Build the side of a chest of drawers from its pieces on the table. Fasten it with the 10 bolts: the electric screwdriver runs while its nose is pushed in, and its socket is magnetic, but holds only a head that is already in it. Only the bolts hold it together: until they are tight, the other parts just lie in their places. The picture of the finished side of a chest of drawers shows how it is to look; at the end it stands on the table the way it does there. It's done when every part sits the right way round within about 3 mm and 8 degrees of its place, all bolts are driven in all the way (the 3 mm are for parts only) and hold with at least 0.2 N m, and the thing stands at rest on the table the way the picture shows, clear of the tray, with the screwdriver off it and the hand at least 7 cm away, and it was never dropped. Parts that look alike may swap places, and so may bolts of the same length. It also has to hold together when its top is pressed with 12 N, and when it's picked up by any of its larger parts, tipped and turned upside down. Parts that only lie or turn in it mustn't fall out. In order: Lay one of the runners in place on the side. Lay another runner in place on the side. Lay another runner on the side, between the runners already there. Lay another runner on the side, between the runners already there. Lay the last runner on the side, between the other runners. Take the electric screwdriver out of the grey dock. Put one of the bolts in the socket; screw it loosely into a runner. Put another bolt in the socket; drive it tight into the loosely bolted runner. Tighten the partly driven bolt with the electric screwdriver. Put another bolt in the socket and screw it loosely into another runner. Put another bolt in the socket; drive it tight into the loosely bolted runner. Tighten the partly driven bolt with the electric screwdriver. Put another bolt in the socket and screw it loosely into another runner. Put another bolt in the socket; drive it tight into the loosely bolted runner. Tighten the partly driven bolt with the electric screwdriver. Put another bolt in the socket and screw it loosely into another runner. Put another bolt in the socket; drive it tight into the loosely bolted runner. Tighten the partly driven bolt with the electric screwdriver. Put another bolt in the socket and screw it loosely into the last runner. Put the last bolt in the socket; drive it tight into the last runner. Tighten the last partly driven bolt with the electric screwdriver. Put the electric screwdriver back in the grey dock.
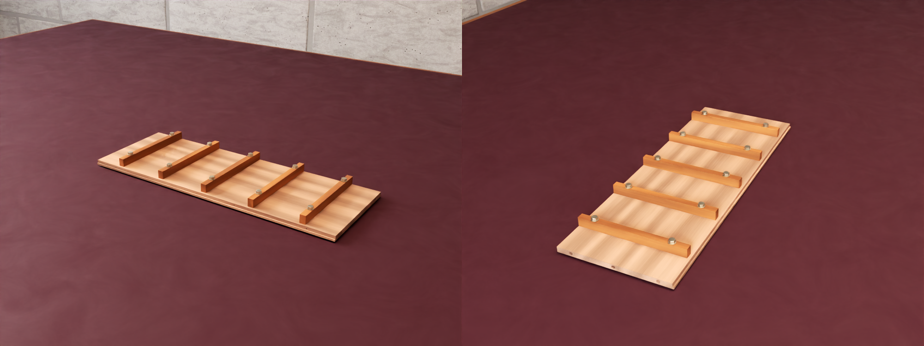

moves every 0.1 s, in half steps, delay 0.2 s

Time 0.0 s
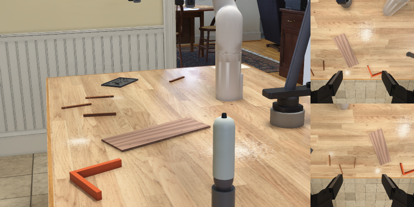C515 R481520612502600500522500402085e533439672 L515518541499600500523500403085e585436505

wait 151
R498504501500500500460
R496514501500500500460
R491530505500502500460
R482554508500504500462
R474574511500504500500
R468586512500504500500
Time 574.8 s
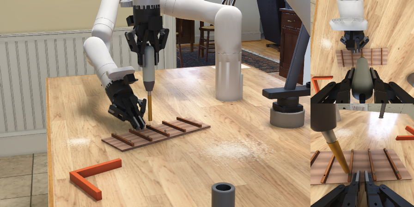C515 R482606579545555430416500446010e464510693 L490558581501600500584500555036e543453528

R504482499503498501500 L522500465
R506472492503492501500 L524498463
R513480477506482504500 L526498462
R521492468508474506500 L524498465
R528496464509470508500 L521498468
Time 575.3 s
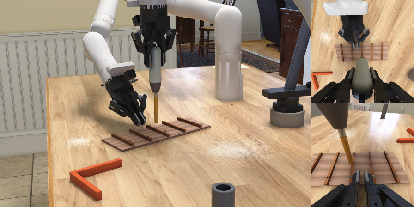C515 R483603578547557433418500443010e465506691 L495558573500600500584500555036e548449523

R524498465509470508500e501474405 L519500473
R522500465509472508500 L514502479
R518506471506476506500 L508502487
R511514482504486505500 L503504497
R506520494503494501500 L501504497
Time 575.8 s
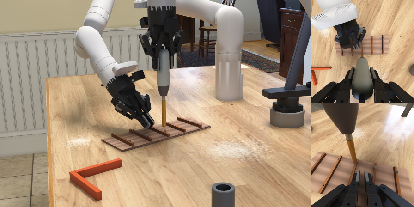C515 R490602569558565451436500423010e464500668 L500559566500600500584500555036e553446518

R501518497
R500512500
R500510500
R501508502
R499508503
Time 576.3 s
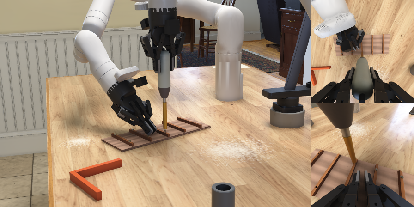C515 R491606567559567455439500421010e463503661 L500560565501600500584500555036e554446518

R499510504
hold
hold
hold
hold
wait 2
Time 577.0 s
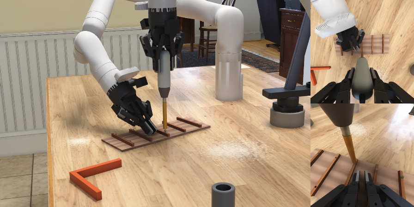C515 R491606567560566454439500421010e463503662 L500560565501600500584500555036e554446518

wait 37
L500500500
hold
L500502500
hold
L500502500
hold
L500502500
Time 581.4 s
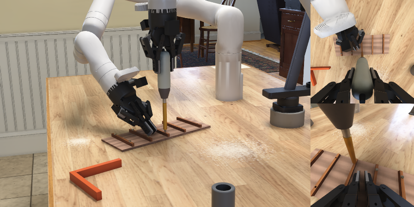C515 R491606567560566454439500421010e463503662 L500560565501600500584500555036e553446518

hold
L500502500
hold
hold
hold
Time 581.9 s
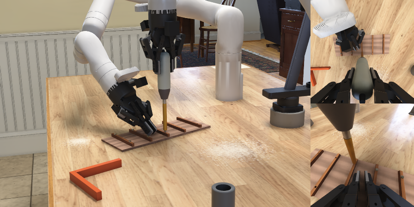C515 R491606567560566454439500421010e463503662 L500561565501600500584500555036e553446518

hold
hold
hold
hold
hold
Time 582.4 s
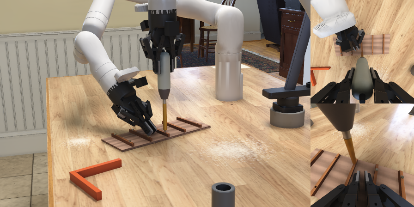C515 R491606567560566454439500421010e463503662 L500561565501600500584500555036e553446518

hold
hold
hold
hold
hold
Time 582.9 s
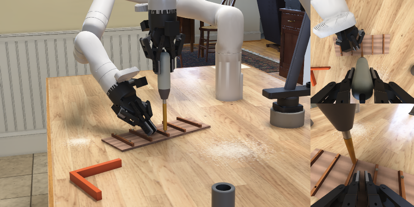C515 R491606567560566454439500421010e463503662 L500561565501600500584500555036e553446518

hold
hold
hold
hold
hold
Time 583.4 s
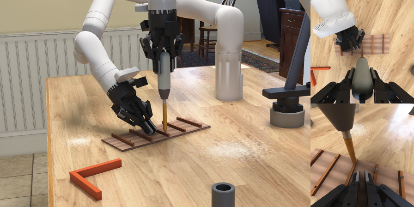C515 R491606567560566454439500421010e463503662 L500561565501600500584500555036e553446518

hold
hold
hold
hold
hold
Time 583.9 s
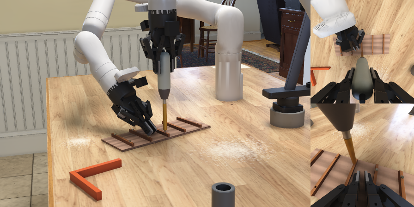C515 R491606567560566454439500421010e463503662 L500561565501600500584500555036e553446518

hold
hold
hold
hold
hold
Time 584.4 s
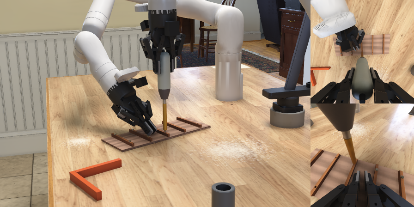C515 R491606567560566454439500421010e463503662 L500561565501600500584500555036e553446518

hold
L502502499
L502506499
L502506499
L501506497500500500500
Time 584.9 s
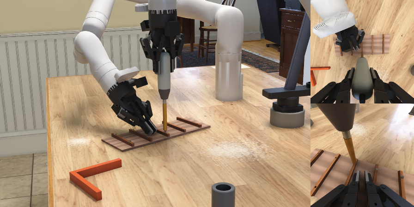C515 R491606567560566454439500421010e463503662 L500561565500600500584500555036e553446518

L501508497
L501508497
L502508499
hold
L502506499
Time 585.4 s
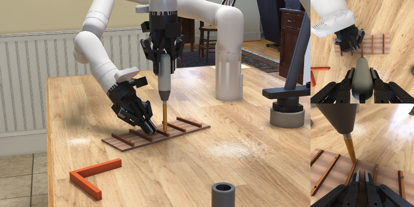C515 R491606567560566454439500421010e463503662 L501562565500600500584500555036e553446518

L501508497
hold
L501508497
L502508499
hold
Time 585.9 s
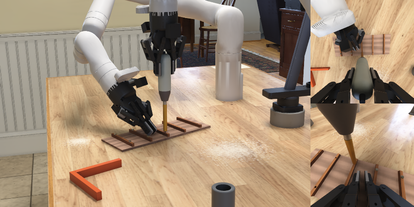C515 R491606567560566454439500421010e463503662 L501562565500600500584500555036e553446518

L502510499
hold
hold
L501508497
hold
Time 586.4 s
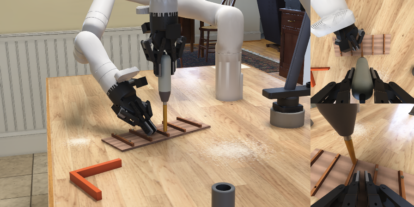C515 R491606567560566454439500421010e463503662 L501562565500600500584500555036e553446518

L501510497
hold
hold
hold
hold
